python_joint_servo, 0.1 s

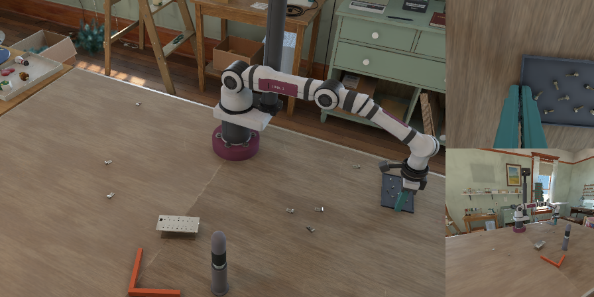R joints -85 77 33 -24 83 -37, 50 572 776, 1 1 -100, -99 -15 -1, 3. Camera 989 457 1718, -66 -34 -67, -45 89 -1
arm.servo_j([-1.485, 1.347, 0.575, -0.420, 1.442, -0.645])
arm.gripper.move(0.003)

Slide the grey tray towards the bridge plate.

arm.servo_j([-1.485, 1.336, 0.598, -0.414, 1.428, -0.637])
arm.gripper.move(0.000)
